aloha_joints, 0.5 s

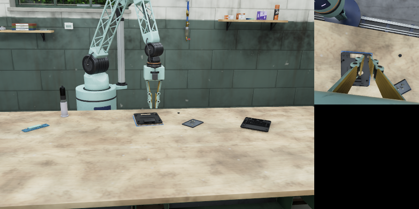R joints -25 26 136 1 19 45, 496 214 75, 0 0 -100, 36 93 0, 20. Torso joints 11. Base. Camera 1949 -577 580, -83 47 -29, 49 87 2
[-0.429, 0.447, 2.371, 0.013, 0.326, 0.789, 0.11, 0.011, 0.000, 0.000, 0.000]

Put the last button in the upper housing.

[-0.495, 0.461, 2.317, 0.004, 0.359, 1.190, 0.34, 0.011, 0.000, 0.000, 0.000]
